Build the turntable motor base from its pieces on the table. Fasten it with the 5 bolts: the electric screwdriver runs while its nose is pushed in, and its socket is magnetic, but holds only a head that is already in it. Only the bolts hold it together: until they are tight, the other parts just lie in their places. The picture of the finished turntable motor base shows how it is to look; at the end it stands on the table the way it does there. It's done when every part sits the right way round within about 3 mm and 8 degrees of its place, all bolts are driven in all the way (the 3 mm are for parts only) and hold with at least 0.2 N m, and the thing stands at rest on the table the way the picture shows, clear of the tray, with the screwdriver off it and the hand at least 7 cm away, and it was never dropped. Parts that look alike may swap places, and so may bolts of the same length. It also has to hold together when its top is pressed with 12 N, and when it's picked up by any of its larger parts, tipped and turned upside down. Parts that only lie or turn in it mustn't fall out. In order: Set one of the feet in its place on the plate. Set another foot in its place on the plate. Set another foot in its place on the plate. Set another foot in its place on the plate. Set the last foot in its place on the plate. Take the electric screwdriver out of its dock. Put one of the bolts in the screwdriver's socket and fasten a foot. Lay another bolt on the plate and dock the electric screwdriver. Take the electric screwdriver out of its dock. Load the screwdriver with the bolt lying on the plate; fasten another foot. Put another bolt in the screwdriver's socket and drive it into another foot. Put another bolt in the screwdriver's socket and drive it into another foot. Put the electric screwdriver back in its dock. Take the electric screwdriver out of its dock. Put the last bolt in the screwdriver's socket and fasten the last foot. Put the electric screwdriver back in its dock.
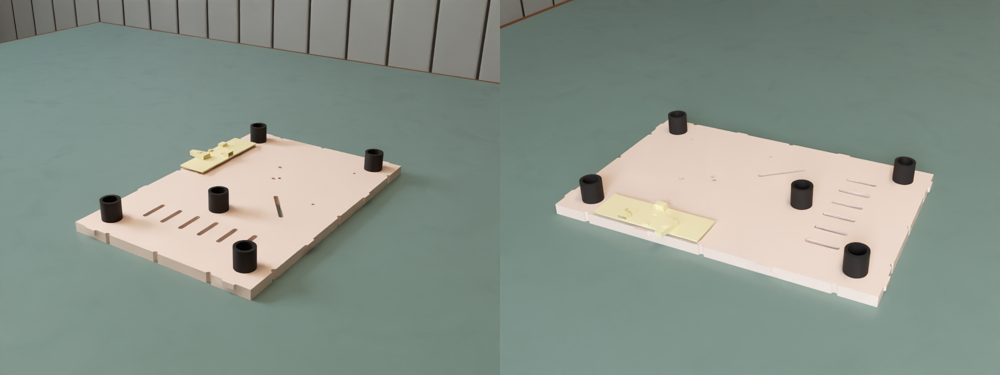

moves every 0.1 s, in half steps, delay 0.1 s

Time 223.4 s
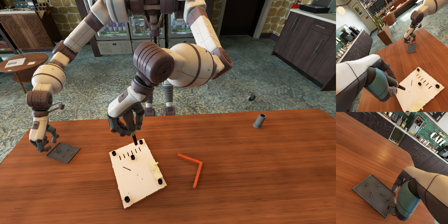C543 R342669368501600499487499401007t524538633i526578636m509554592e325598507 L466602338509600498594492532018t521463652i533421654m508427654e558583422

hold
hold
L500498502
hold
hold
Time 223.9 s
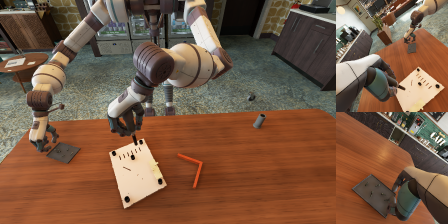C543 R342669368501600499487499401007t524538633i526578636m509554592e325598507 L466601338509600498595492532018t521463652i533421654m508427654e558583422

hold
hold
Lt504467487
hold
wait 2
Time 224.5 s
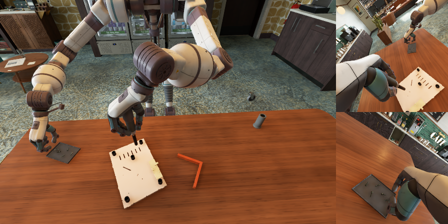C543 R342669368501600499487499401007t524538633i526578636m509554592e325598507 L466601338509600498595492532018t520463652i533421654m508426654e558583422

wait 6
Lt505467487
R502504498
R507516493500498500500
R512528488
R514536484500498500500
R514538484
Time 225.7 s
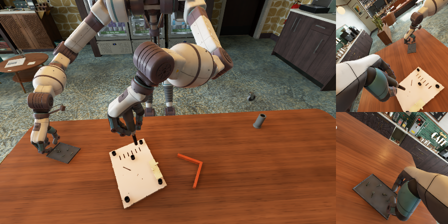C543 R343673366501600500488500401007t524538633i526578636m509554592e328601504 L466601338509600498595492532018t520463652i533421654m508426654e558583422

R508534489500498502500
R503528495
R500522500
R500516500
